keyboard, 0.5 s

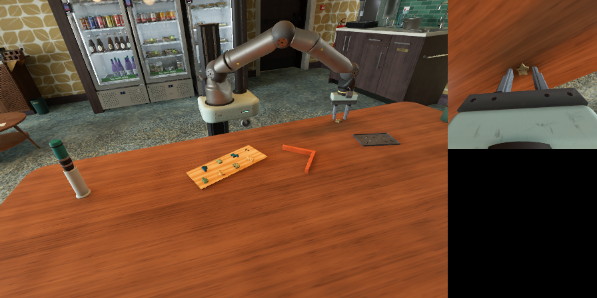R 549 495 1037, 0 100 0, -98 0 18, 40. Base. Camera 522, -4 53 85, 100 8 0

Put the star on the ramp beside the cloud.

> f14 s1
